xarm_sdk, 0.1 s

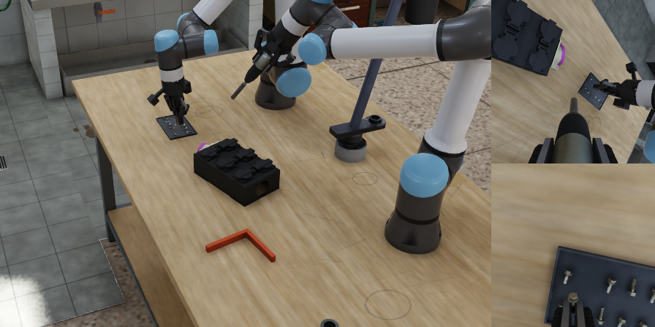R 461 -332 820, -9 6 -99, 21 -98 -8, 2. L 277 -91 1098, 36 -42 -83, 54 -64 56, 34. Camera 1084 1538 1946, -35 -76 -55, -91 41 2
right.set_servo_cartesian([460.5, -332.3, 819.6, -175.5, 4.5, 12.3])
right.set_gripper_position(24)
left.set_servo_cartesian([277.1, -90.6, 1097.9, 146.2, -0.3, 40.3])
left.set_gripper_position(337)

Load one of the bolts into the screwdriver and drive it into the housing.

right.set_servo_cartesian([455.1, -325.8, 823.5, -171.2, 6.5, 20.7])
right.set_gripper_position(3)
left.set_servo_cartesian([277.0, -90.4, 1098.8, 146.0, -0.2, 40.3])
left.set_gripper_position(240)
